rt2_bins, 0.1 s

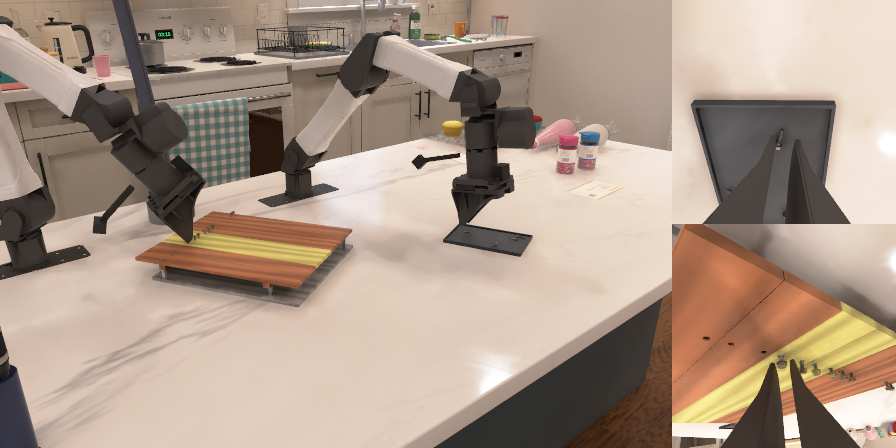R 250 -71 816, 11 57 -81, -99 17 -2, 10. L 480 414 792, 12 2 -99, -18 98 -1, 13. Camera 1176 -420 1209, -75 55 -37, 60 80 -3

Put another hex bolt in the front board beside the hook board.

0 128 128 128 128 128 128 222 128 128 128 128 128 128 210
